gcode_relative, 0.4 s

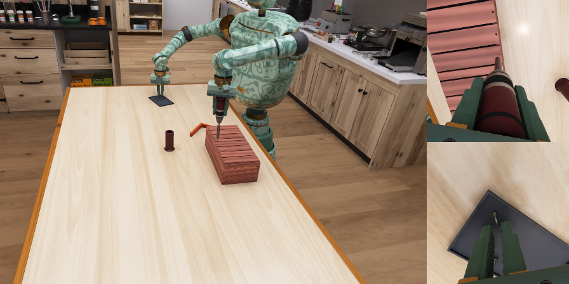R 419 -424 789, 0 0 -100, -73 68 0, 10. L 565 324 1015, 0 0 -100, 71 -71 0, 33. Base. Camera 1341 1231 1575, -55 -66 -51, -79 60 7

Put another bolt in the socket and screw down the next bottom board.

T1 G91 G1 X-2.6 Y-2.6 Z-9.8 A0.0 B0.0 C-0.5 S10.2
T2 G91 G1 X3.3 Y1.3 Z-4.3 A0.0 B0.0 C0.0 S0.0
